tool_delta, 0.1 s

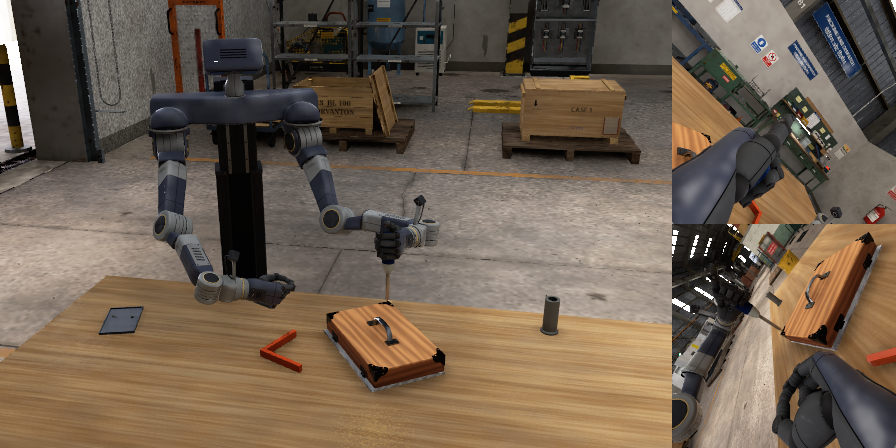R -145 831 1753, 49 10 87, 83 26 -49, 0, tips 18 40 106, 20 50 107, 6 45 62, -10 43 56, -22 42 51. L 75 690 1713, -98 -7 -16, -17 13 98, 0, tips 64 -96 80, 22 -35 71, 5 -34 72, -11 -33 71, -29 -45 76. Base. Camera 946, 0 35 93, 100 1 0

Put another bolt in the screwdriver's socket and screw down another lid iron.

R500500500t500503498i501496498m500500500r500500500l500500500 L498501500500499500500t500500500i500498495m500497492r500497494l500500498 B500500500
